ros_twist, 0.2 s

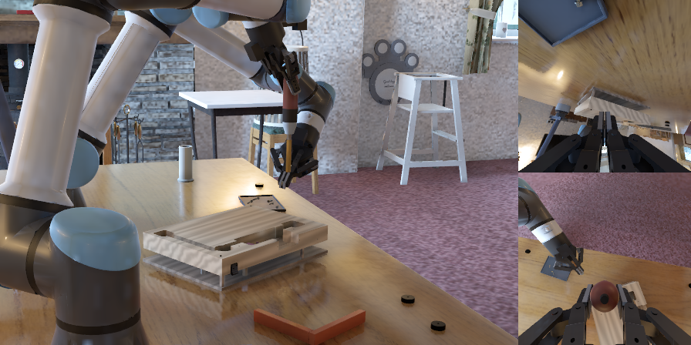R 541 124 346, 46 9 -88, 19 -98 0, 33. L 586 242 102, -55 -54 -64, 79 -58 -19, 1. Camera -56 -1439 525, 32 92 -22, 95 -32 2

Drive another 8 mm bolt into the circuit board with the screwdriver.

right_twist: {linear: {x: 0.000, y: 0.000, z: 0.000}, angular: {x: 0.00, y: 0.00, z: 0.00}}
right_gripper: {position: 0.023}
left_twist: {linear: {x: 0.010, y: -0.099, z: 0.025}, angular: {x: -0.64, y: 0.25, z: -0.19}}
left_gripper: {position: 0.000}
